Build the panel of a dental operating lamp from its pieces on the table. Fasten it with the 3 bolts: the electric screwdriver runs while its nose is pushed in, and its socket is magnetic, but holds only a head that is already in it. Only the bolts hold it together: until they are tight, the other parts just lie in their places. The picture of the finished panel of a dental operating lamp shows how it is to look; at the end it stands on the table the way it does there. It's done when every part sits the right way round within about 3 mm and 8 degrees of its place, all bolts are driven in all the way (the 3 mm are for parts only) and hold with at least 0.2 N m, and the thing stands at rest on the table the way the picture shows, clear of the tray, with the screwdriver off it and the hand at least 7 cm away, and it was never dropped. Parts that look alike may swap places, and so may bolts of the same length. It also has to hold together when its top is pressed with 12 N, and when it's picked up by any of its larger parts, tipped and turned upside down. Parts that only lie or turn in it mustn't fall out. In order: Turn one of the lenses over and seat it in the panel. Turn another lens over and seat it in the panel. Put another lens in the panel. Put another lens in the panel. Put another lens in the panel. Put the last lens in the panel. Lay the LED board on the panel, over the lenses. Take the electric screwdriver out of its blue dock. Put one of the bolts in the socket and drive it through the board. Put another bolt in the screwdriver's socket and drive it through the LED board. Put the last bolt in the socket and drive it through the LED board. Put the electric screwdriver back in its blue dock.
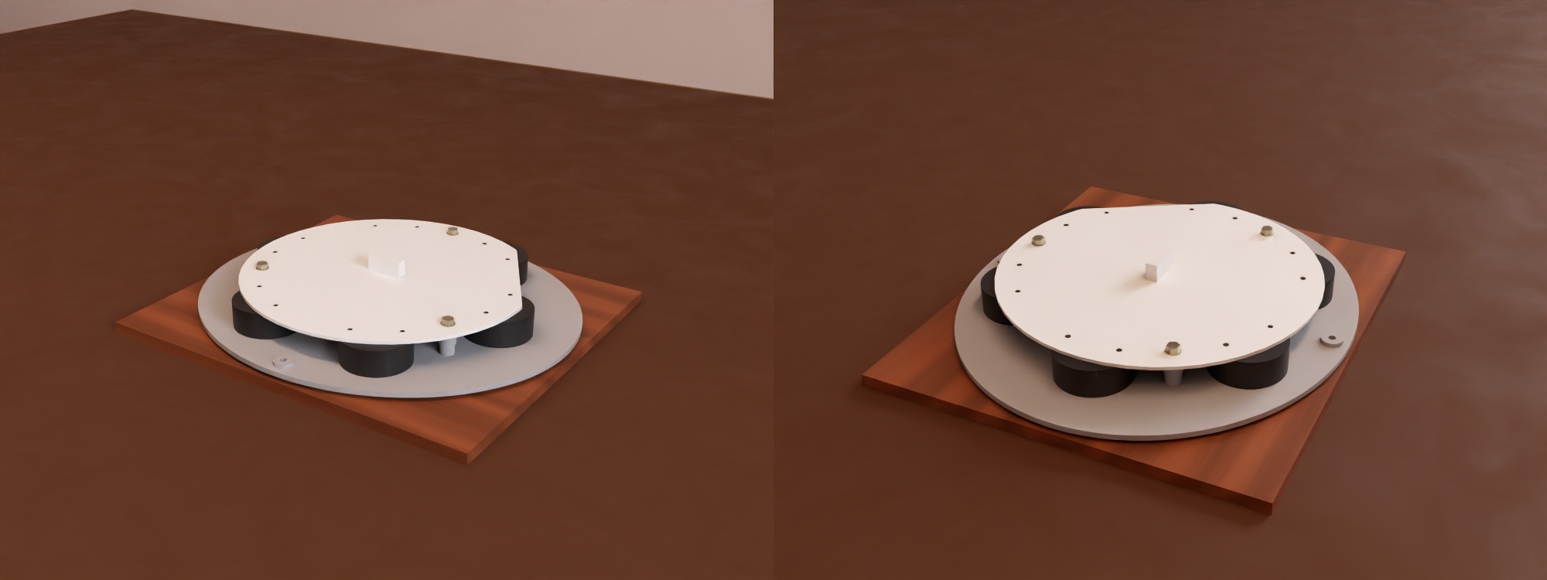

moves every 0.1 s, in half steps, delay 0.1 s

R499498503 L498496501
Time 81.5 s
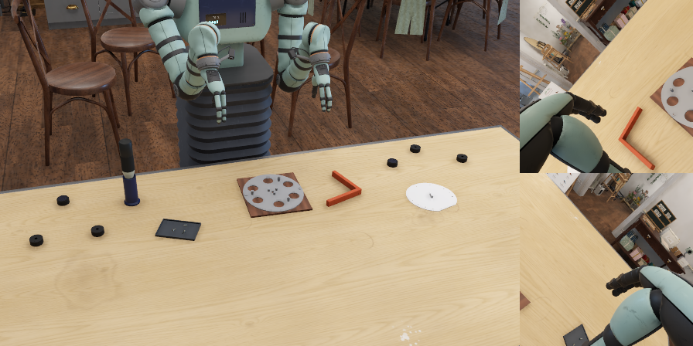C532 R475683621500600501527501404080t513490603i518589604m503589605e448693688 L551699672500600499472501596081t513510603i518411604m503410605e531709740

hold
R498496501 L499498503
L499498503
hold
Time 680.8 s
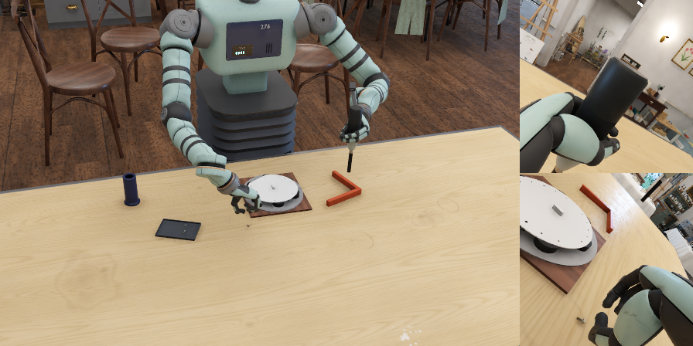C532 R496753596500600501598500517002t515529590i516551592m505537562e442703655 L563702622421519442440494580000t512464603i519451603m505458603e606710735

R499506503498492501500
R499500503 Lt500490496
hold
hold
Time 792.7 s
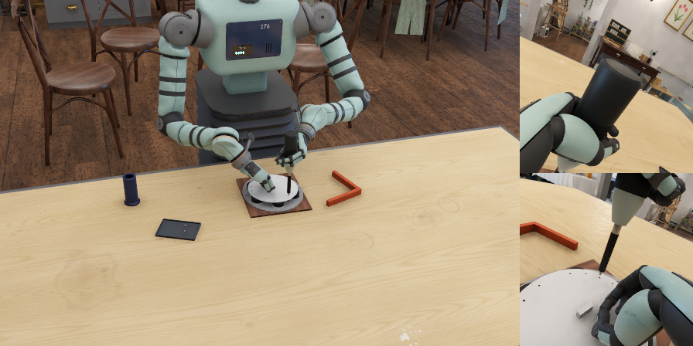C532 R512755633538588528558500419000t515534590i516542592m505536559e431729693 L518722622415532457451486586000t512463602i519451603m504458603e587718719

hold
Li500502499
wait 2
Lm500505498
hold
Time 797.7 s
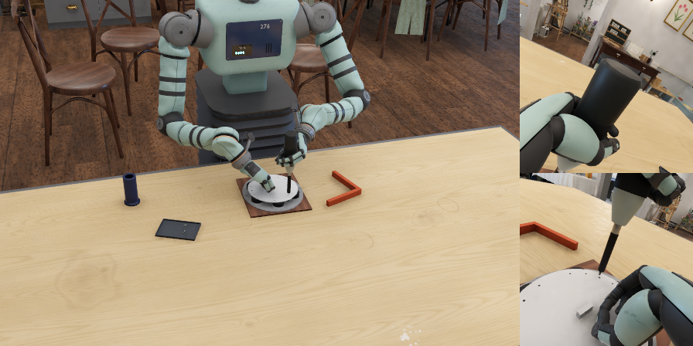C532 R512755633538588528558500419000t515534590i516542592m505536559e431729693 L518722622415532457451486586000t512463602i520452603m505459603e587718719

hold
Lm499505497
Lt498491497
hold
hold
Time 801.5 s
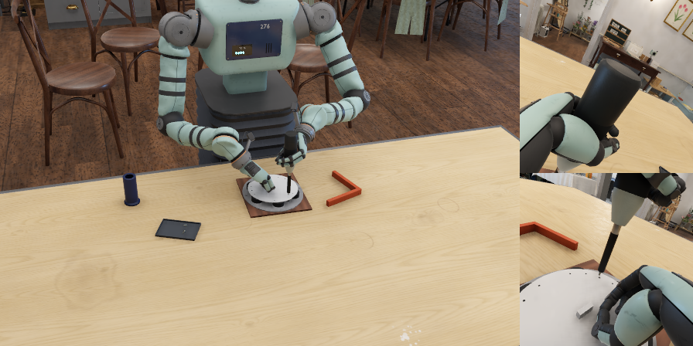C532 R512755633538588528558500419000t515534590i516542592m505536559e431729693 L518722622415532457451486586000t512463602i520452603m504459603e587718719

hold
hold
hold
hold
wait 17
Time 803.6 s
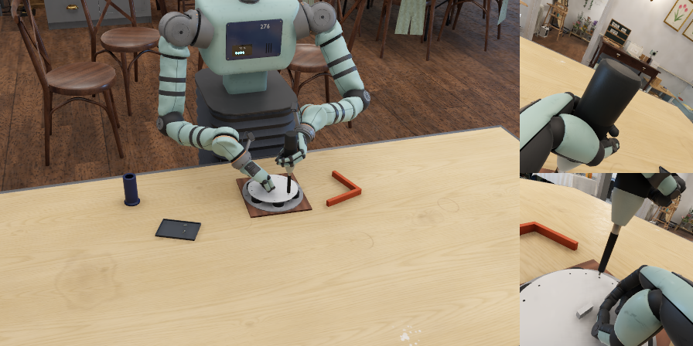C532 R512755633538588528558500419000t515534590i516542592m505536559e431729693 L518722622415532457451486586000t512463602i520452603m504459603e587718719

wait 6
Li499503499
hold
hold
hold
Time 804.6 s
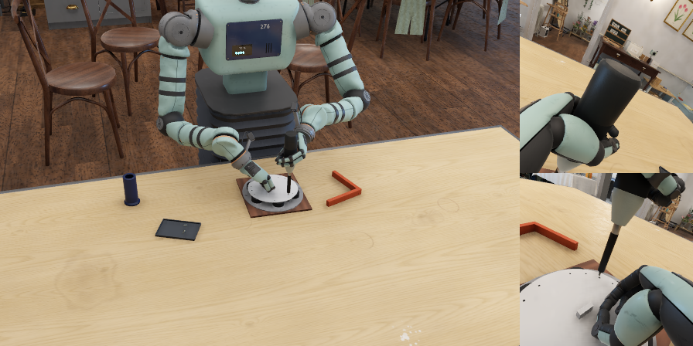C532 R512755633538588528558500419000t515534590i516542592m505536559e431729693 L518722622415532457451486586000t512463602i519452603m504459603e587718719

hold
hold
Lt499492497
hold
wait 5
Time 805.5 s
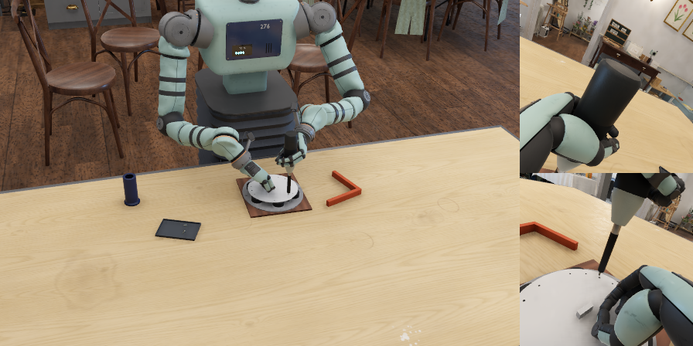C532 R512755633538588528558500419000t515534590i516542592m505536559e431729693 L518722622415532457451486586000t512463602i519452603m504459603e587718719

hold
hold
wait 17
Lt498492497
hold
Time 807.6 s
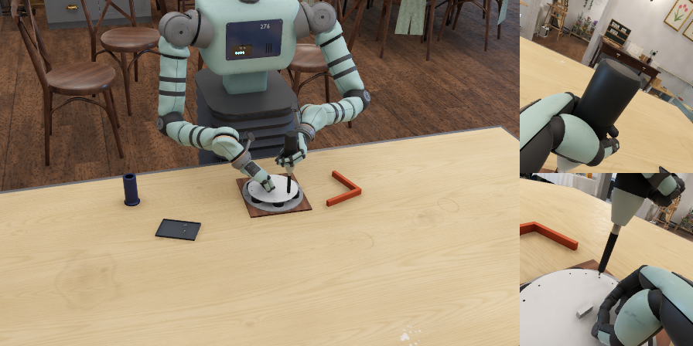C532 R512755633538588528558500419000t515534590i516542592m505536559e431729693 L518722622415532457451486586000t512463602i519452603m504459603e587718719

hold
Lt499492497
hold
hold
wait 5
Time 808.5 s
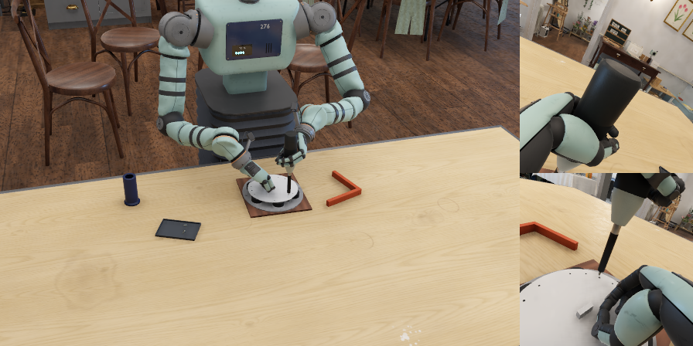C532 R512755633538588528558500419000t515534590i516542592m505536559e431729693 L518722622415532457451486586000t512463602i519452603m504459603e587718719

hold
hold
hold
hold
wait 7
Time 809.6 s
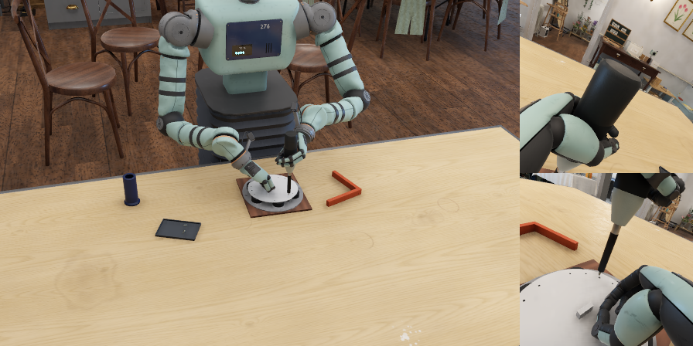C532 R512755633538588528558500419000t515534590i516542592m505536559e431729693 L518722622415532457451486586000t512463602i519452603m504459603e587718719

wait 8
Lm501504498
hold
hold
hold
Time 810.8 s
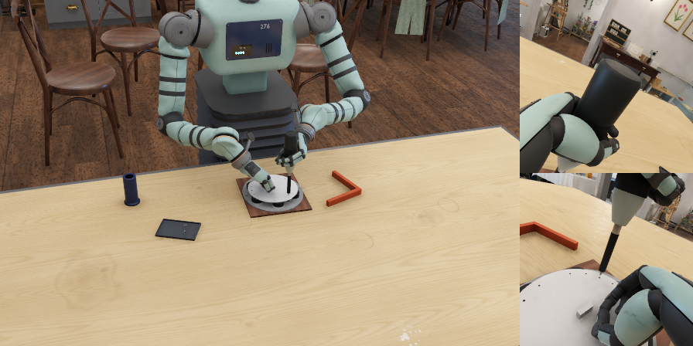C532 R512755633538588528558500419000t515534590i516542592m505536559e431729693 L518722622415532457451486586000t512463602i519452603m505459603e587718719

hold
L499498503
L500502500
L500502500
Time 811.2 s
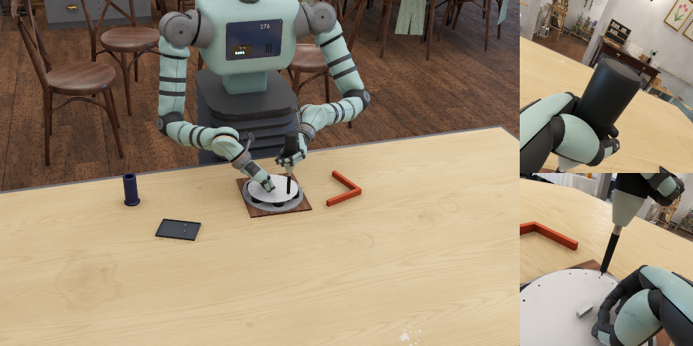C532 R512755633538588527558500419000t515534590i516542592m505536559e431729693 L518722622415532457451486586000t512463602i519452603m505459603e587718719

L501500502
L500500504
hold
L499498503
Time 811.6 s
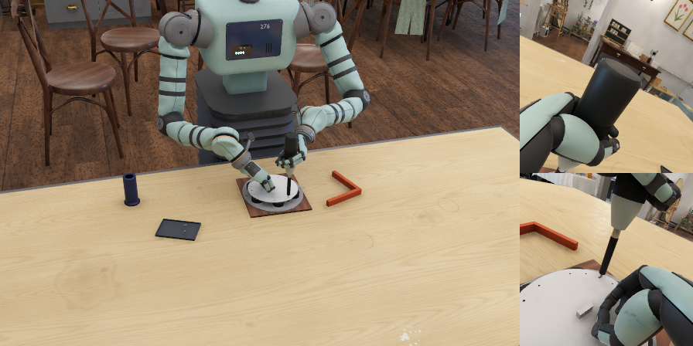C532 R512755633538588528558500419000t515534590i516542592m505536559e431729693 L518723622415532457451486586000t512463602i519452603m505459603e587719719

hold
L498498501
hold
L499500503
hold
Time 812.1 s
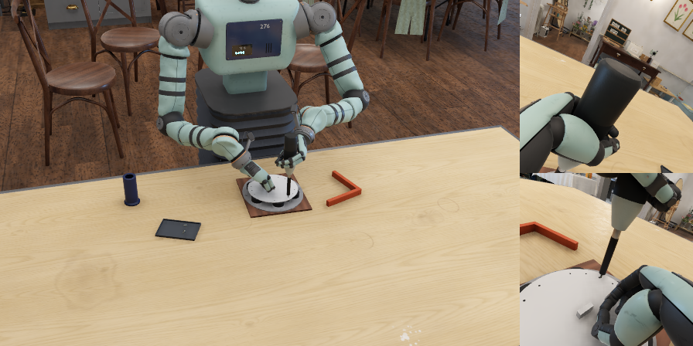C532 R512755633538588527558500419000t515534590i516542592m505536559e431729693 L518723622416532457451486586000t513463602i519452603m505459603e587719719

hold
hold
hold
hold
hold
hold
hold
hold
hold
hold
Li500502500
hold
hold
hold
hold
hold
hold
hold
hold
hold
hold
hold
hold
hold
hold
hold
hold
hold
hold
hold
hold
hold
hold
hold
hold
hold
hold
hold
hold
hold
hold
hold
hold
hold
hold
Lt499492497
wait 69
Lt499491497
hold
hold
hold
hold
hold
hold
hold
hold
hold
hold
hold
hold
L498494501
L499494503
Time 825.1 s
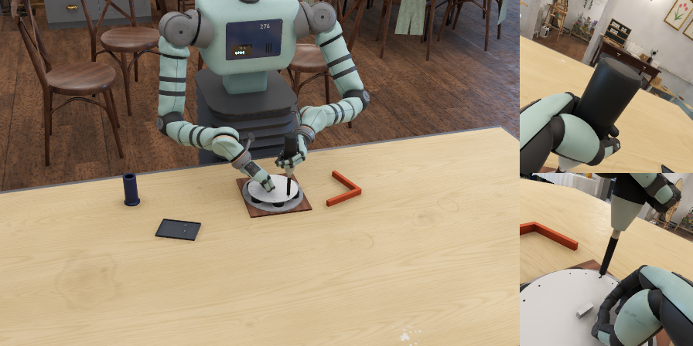C532 R512755633538588527558500419000t515534590i516542592m505536559e431729693 L518724622416533457451486586000t513463603i520452603m505459603e587719719

L500492504
hold
L500494504
L499494506
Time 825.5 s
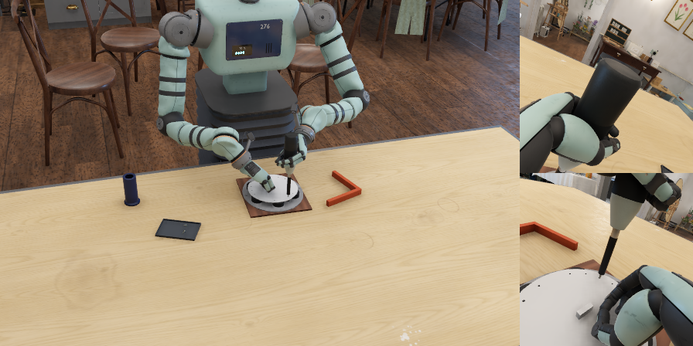C532 R512755633538588527558500419000t515534590i516542592m505536559e431729693 L518723622416532457451486586000t513463603i520452603m505459603e587719719

L499496506
L499498503500500500500
L501498502
L501498502
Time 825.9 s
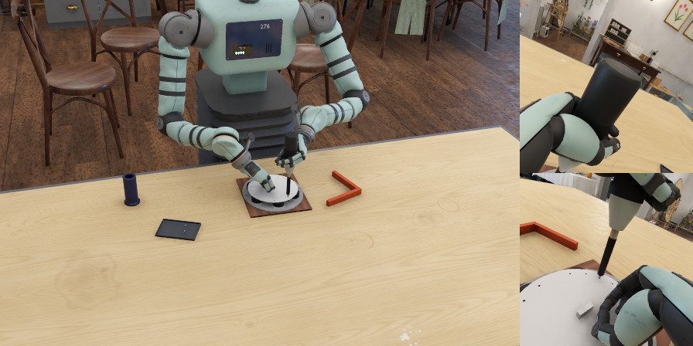C532 R512755633538588527558500419000t515534590i516542592m505536559e431729693 L518723622415532457451486586000t513463603i520452603m505459603e587719720

L499498503
hold
hold
hold
hold
hold
hold
hold
hold
hold
Lt498491496
hold
hold
Lt498491497
Lt498492497
hold
Lt498491497
hold
hold
hold
hold
hold
hold
hold
hold
hold
hold
Li500502499
hold
hold
hold
hold
hold
hold
hold
hold
hold
hold
hold
hold
hold
hold
hold
hold
hold
hold
hold
hold
hold
hold
Lt498490496
hold
hold
hold
hold
hold
hold
hold
hold
hold
hold
hold
Li499501500
hold
hold
Li500502499
hold
hold
Li500502500
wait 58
Lt498491496
hold
Lt498492497
L498494501
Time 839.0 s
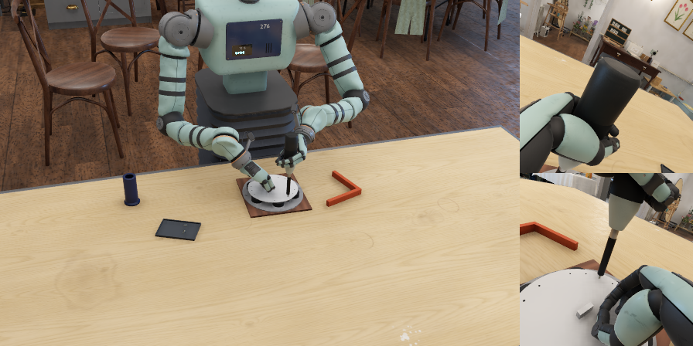C532 R512755633538588527558500419000t515534590i516542592m505536559e431729693 L518723622416532457451486586000t513463602i520451603m505458603e587719720

L499494503
L501492502
L501494502e505494497
L501496502
L501498502
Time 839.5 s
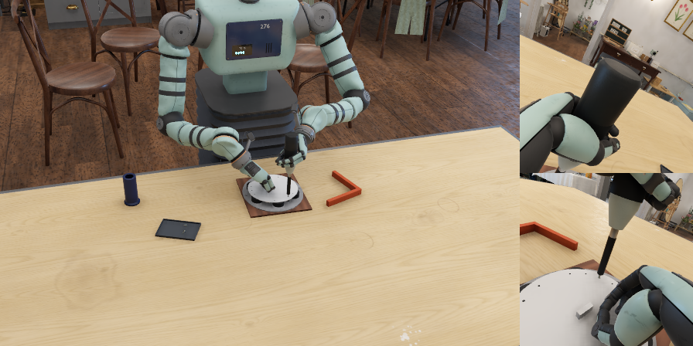C532 R512755633538588527558500419000t515534590i516542592m505536559e431729693 L519723622415532457451485586000t513463602i520451603m505458603e587719720

hold
L499498503
hold
hold
hold
hold
hold
hold
hold
hold
hold
hold
hold
hold
hold
Lt499491497
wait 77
Lm499504499
hold
hold
Lm500504498
hold
hold
hold
Lm499504498
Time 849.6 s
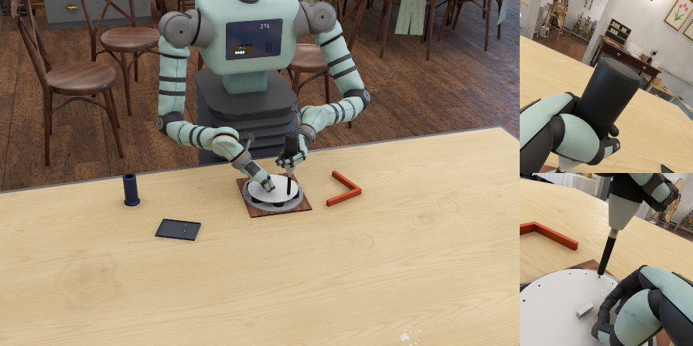C532 R512755633538588527558500419000t515534590i516542592m505536559e431729693 L519723622416532457451486586000t513463603i520451603m505458603e587718720

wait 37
L499494503
Lm500503499
L498492501
hold
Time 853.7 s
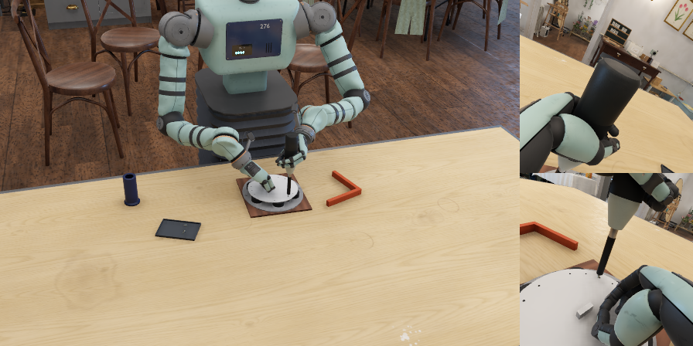C532 R512755633538588528558500419000t515534590i516542592m505536559e431729693 L519723622416532457451486586000t513463603i520451603m505458604e587718720

L499496503m500504498
hold
L499498503
hold
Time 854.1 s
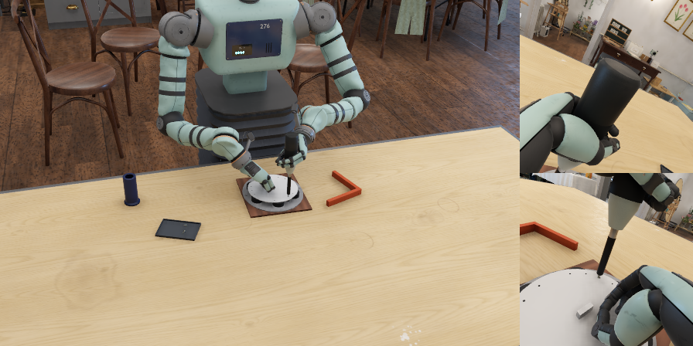C532 R512755633538588527558500419000t515534590i516542592m505536559e431729693 L519723622415532457451486586000t513463603i520451603m505458603e587718720

hold
hold
L501498502
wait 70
Lm499505498
hold
Lm500504498
hold
hold
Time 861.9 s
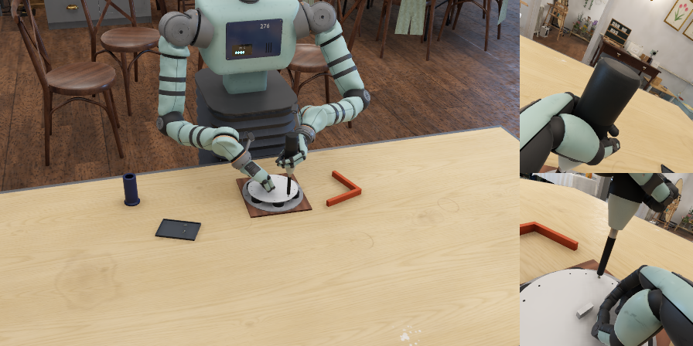C532 R512755633538588527558500419000t515534590i516542592m505536559e431729693 L519723622416532457451486586000t513463603i520451603m505458603e587718720

hold
hold
Lm499505498
hold
hold
Lm500504498
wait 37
Lm499505497
hold
hold
Lm500503499
hold
hold
Lm500504498
hold
L498496501
L498494501
hold
L501492502
